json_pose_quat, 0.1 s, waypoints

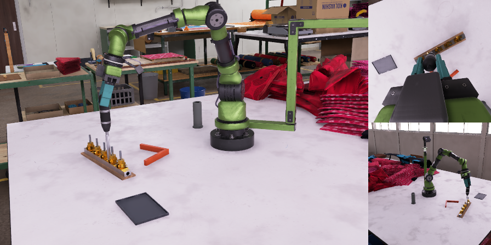R 346 -338 238, 21 -25 -94, -76 -65 0, 33. Camera 1451 399 540, -89 -36 -29, -37 93 -4
{"arm": {"position": [0.346, -0.338, 0.238], "rotation": [0.072, 0.896, -0.411, 0.153], "gripper": 0.033}}

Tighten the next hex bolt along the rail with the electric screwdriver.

{"arm": {"position": [0.349, -0.339, 0.241], "rotation": [0.071, 0.896, -0.411, 0.151], "gripper": 0.000}}
